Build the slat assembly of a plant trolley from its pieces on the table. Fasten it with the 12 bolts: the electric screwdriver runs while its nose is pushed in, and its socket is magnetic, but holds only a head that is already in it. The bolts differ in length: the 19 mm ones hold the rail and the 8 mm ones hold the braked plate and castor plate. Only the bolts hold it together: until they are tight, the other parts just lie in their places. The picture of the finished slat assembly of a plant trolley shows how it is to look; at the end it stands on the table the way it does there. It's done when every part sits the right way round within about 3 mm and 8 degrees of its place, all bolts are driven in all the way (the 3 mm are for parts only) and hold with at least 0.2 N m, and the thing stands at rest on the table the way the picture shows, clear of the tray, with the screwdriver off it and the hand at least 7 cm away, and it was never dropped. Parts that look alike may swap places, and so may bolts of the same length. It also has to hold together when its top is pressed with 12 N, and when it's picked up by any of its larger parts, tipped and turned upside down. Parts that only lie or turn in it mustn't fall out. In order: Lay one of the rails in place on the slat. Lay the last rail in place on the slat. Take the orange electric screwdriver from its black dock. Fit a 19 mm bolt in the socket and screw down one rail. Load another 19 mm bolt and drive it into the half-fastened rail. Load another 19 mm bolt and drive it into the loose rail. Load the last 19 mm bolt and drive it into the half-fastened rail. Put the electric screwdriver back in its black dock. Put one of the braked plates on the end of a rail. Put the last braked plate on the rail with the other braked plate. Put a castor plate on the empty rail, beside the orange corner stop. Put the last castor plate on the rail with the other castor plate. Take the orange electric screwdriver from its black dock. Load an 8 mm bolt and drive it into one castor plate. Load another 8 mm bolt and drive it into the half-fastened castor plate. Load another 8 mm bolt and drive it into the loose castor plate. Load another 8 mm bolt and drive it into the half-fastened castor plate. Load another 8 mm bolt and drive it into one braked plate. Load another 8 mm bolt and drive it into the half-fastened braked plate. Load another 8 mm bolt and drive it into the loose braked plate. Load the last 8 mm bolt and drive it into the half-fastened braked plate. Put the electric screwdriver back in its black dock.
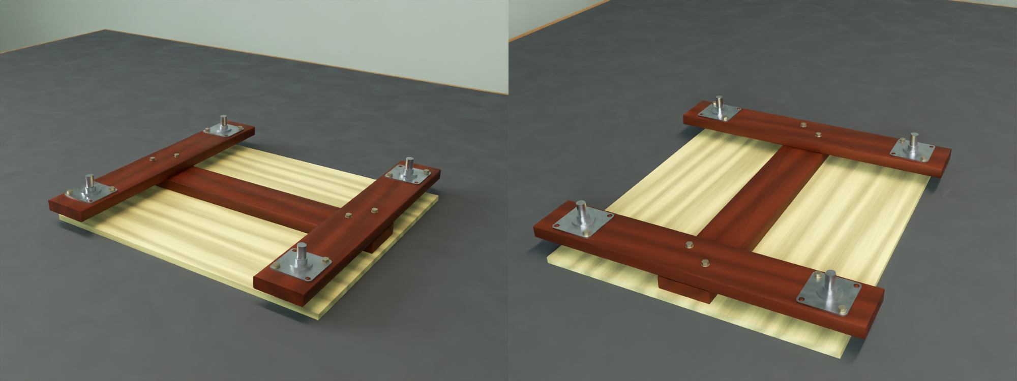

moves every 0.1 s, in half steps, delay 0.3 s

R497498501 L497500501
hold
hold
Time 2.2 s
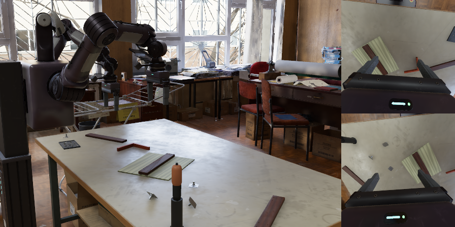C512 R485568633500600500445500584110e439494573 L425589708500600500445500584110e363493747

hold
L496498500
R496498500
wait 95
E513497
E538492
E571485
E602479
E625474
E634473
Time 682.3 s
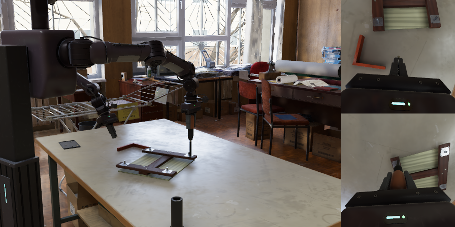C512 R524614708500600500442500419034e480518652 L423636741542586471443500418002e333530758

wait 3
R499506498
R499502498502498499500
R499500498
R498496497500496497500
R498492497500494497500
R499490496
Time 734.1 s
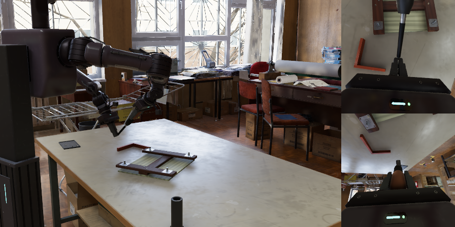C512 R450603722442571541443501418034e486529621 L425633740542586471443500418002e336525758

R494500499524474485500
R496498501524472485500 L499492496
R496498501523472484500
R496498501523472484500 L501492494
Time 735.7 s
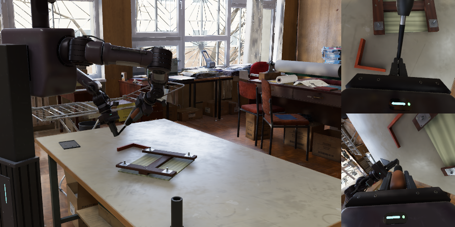C512 R450603723442571540529564429034e487524623 L426633740542586471443500418002e337525758

R494498499516482488500
R496498501498504501500
R496500501491514509500
R496500501498506504500 L499498496
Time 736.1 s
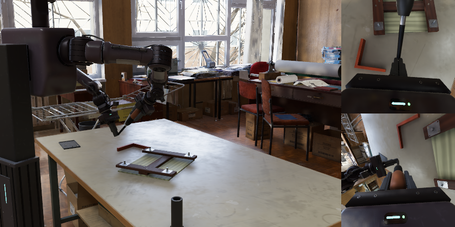C512 R450603723442571540550570448034e487521624 L426633740542586471443500418001e337525757

R496498501503496498500 L499498496
hold
R496498501503500500500
hold
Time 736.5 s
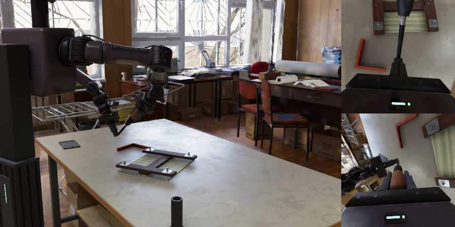C512 R450603723442571540546569445034e487522624 L426633740542586471443500418001e337525757

hold
hold
L499498498
hold
hold
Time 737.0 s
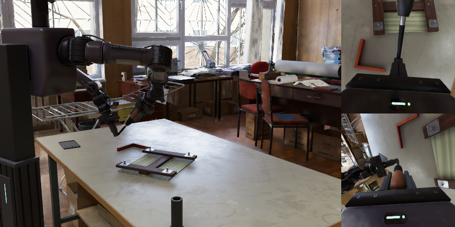C512 R450603723442571540547570446034e487522624 L426633740542586471443500418001e337525757

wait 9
L498500497500500500514
hold
hold
hold
hold
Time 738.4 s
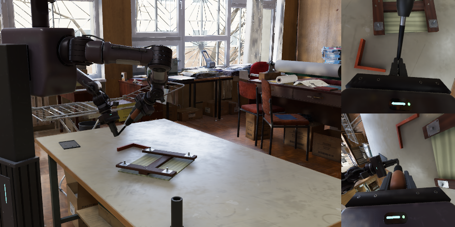C512 R450604723442571540547570446034e487522624 L426633740542586471443500418002e337525757

L497498500
hold
hold
hold
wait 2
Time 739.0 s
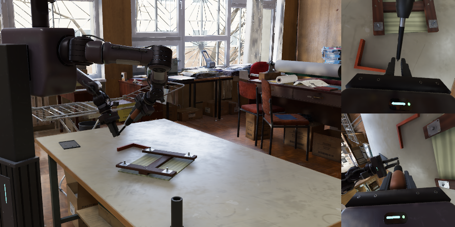C512 R450604723442570541547570446034e487522624 L426633740542586471443500418016e337525757

hold
hold
hold
hold
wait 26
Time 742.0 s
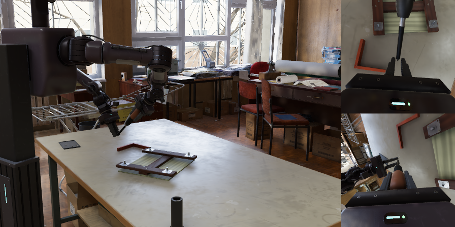C512 R450604723442570541547570446034e487522624 L426633740542586471443500418016e337525757

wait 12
R498496497
R496496488494506499500 L492498503
R494496477483516497500 L484496509
R491496457469530498500 L466498517501498502500
R488496438458542496500 L448502527502498503496
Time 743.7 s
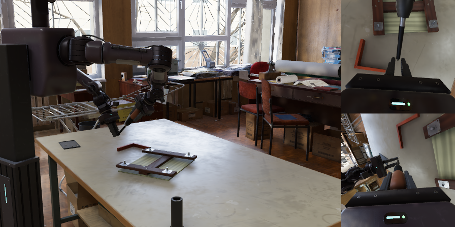C512 R450604723442570541547570446034e487522624 L426633740542586471443500418016e337525757

R486496424451552493500 L431508537503496508500
R486496419449560490500 L416512545505492514500e452504505
R487496416449566487500 L409516548507490517500
R486494414452568485500e502484506 L406518547506490518500
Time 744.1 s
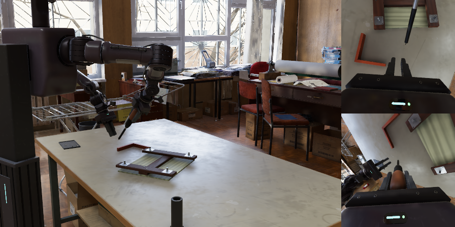C512 R449603714453581536534554423034e487520618 L419633744541587472443500418016e332523759

R486494414457570481500 L407518549506490518500e461500501
R487496416463570479500 L406520547508490519500
R488502425471562479500e502490533 L405524543508490519500
R492510437477550482500e500480542 L409524540508488519500e462512495
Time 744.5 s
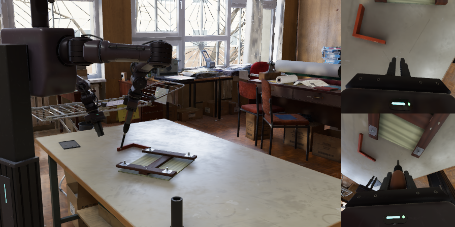C512 R446603696476595520492518402034e488517615 L400637754532592478450497414012e321523760

R494518457486532488500e499480540 L406522540510488517500
R497522478493518493500e499486530 L400520542510488517500e463506492
R497520490 L405518546510488517500
R498514494 L408522543510490517500e470518492
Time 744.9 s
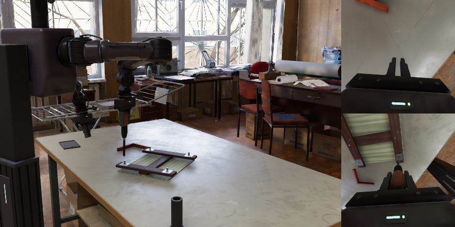C512 R444604679497600504449501414034e488514620 L380642765520597486458496409012e312524759

R500506497500500500500 L420520542510490515500
R500500497 L425524536509490513500e484520494
Re499494508 L445526527507494510500
L466530514505496507500e505524497
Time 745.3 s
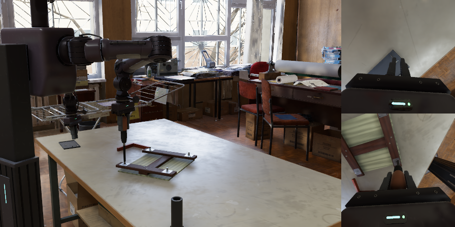C512 R444609677500600500442500419034e488513624 L358647775508600495466498406012e303525757

L485522506502498503500
L494516499
hold
L500500497
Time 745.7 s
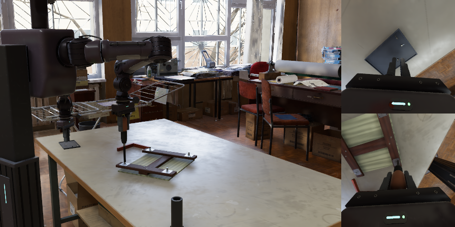C512 R444609677500600500442500419034e488513624 L346653781501600500472500404012e300529756

hold
hold
hold
hold
hold
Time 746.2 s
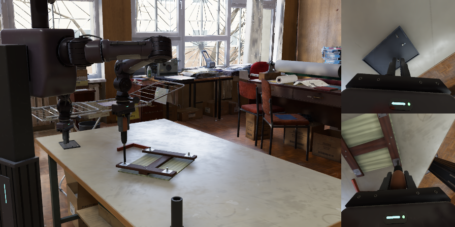C512 R444609677500600500442500419034e488513624 L345655781500600500472500404012e301531756

hold
hold
hold
hold
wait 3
